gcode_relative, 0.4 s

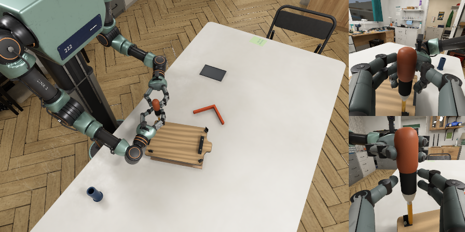R 403 22 208, -14 99 1, 99 14 0, 34, tips 0 -24 145, 12 27 147, -12 27 147. L 401 32 257, 47 -88 -6, -88 -47 0, 27, tips 0 22 145, 12 -22 146, -12 -23 146. Base. Camera 826 -446 1088, -32 46 -83, 86 50 -5

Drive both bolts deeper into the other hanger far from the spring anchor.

T1 G91 G1 X0.2 Y0.5 Z1.4 A0.0 B0.0 C0.0 S43.9
T1 M100 (thumb) 0.0 1.1 0.0
T1 M100 (index) 0.0 -2.2 0.0
T1 M100 (middle) 0.0 -2.2 0.0
T2 G91 G1 X-0.7 Y0.7 Z2.9 A0.0 B0.0 C0.0 S12.4
